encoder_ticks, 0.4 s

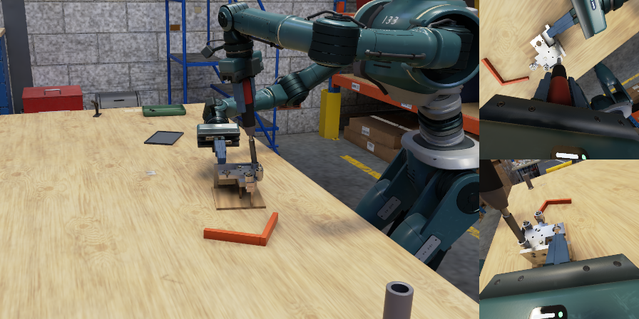R joints 50 14 -57 61 113 -58 100, 527 70 844, -6 93 -37, 100 6 0, 0. L joints 95 28 -87 87 -77 97 18, 469 100 988, -15 -5 -99, -67 -73 14, 31. Torso joints 363. Base. Camera 585 1378 1267, -7 -95 -31, -100 7 1
2618,2210,1396,2742,3339,1386,3188,0,3129,2369,1057,3041,1173,3154,2249,31,363,0,0,2048

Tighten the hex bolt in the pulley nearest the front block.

2619,2210,1391,2741,3335,1386,3193,0,3154,2392,1045,3166,1124,3120,2343,0,361,0,0,2048
